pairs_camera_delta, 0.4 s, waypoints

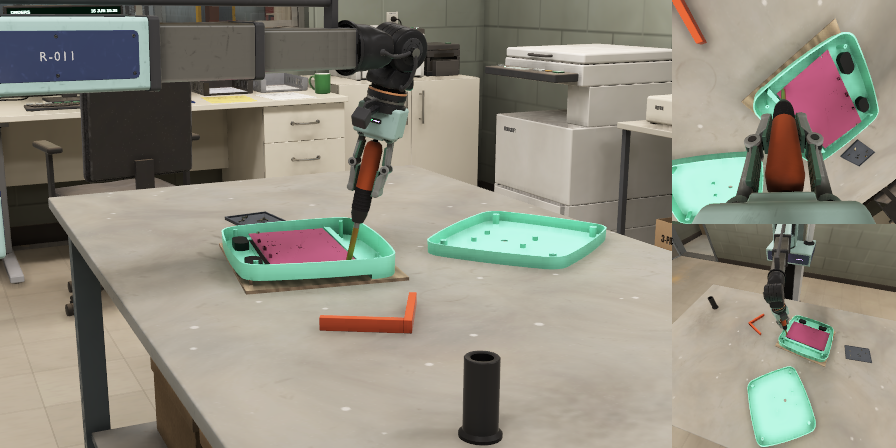R 49 -65 1602, -21 94 27, -91 -29 30, 30. Base. Camera 473, -1 -97 -23

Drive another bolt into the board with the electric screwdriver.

position x=+6 y=+11 z=+2 rotation rx=+0.9 ry=+0.2 rz=+0.6 grip=-10
